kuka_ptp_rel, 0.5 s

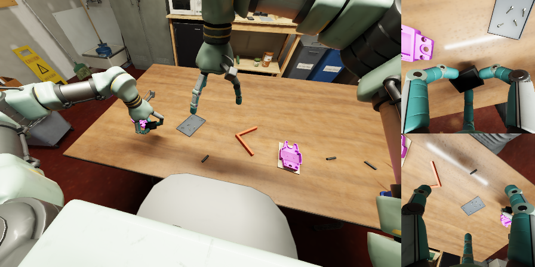R joints 113 4 -86 83 -109 120 131, 449 60 298, -1 0 -100, 0 100 0, 142, tips 0 -82 147, 71 41 147, -71 41 147. L joints 88 66 -91 115 -123 94 -51, 458 329 89, 15 -9 -99, 29 -95 13, 41, tips 0 29 133, 25 -13 133, -25 -13 133. Torso joints 280. Base. Camera 100 19 549, 61 14 -78, 22 -98 0

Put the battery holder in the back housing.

R: PTP_REL {A1 -0.01, A2 0.05, A3 0.01, A4 0.04, A5 0.00, A6 -0.01, A7 0.00}
L: PTP_REL {A1 -6.34, A2 2.43, A3 6.07, A4 -19.46, A5 8.16, A6 -10.67, A7 7.50}
L: GRIP(26.0)
